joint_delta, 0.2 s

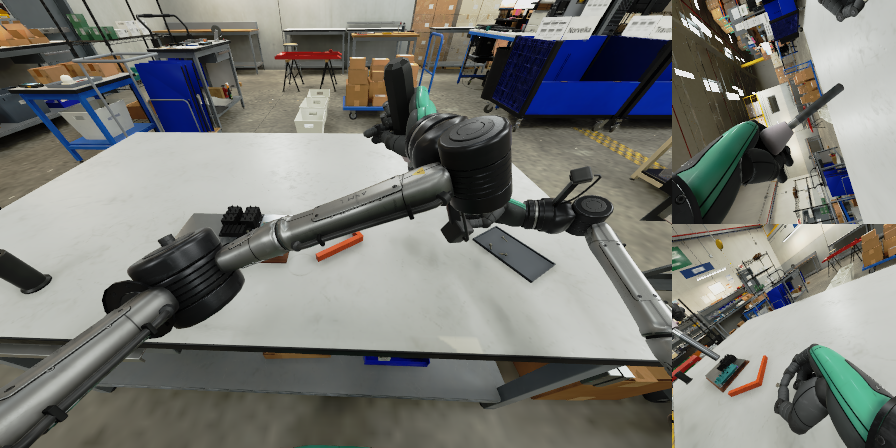R joints 38 41 -5 81 108 -73 6, 575 -237 100, -23 90 -38, 97 25 0, 0, tips 18 38 107, 19 51 108, 6 43 70, -10 41 63, -22 39 57. L joints 82 -2 -65 100 -18 -103 -7, 581 -52 281, 67 68 -30, -74 65 -17, 0, tips 16 -63 116, 22 -47 118, 4 -31 116, -9 -36 73, -23 -36 70. Torso joints 151. Base. Head 2 29. Camera 200 2 434, 73 2 -69, 3 -100 -1

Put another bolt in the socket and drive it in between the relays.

R504452501475541490507501t500501500i501498499m500500499r500500500l500500500 L500499503501502498500501t509490494i497511494m500499500r500497493l502496489 B500500500
